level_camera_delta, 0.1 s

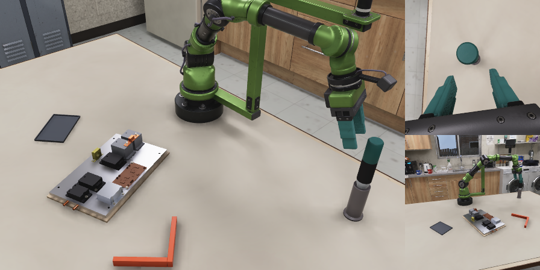R 338 530 719, 29 94 -18, -54 0 -84, 57. Camera 757, 0 59 81, 100 0 0

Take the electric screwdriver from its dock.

R500500500500500500500
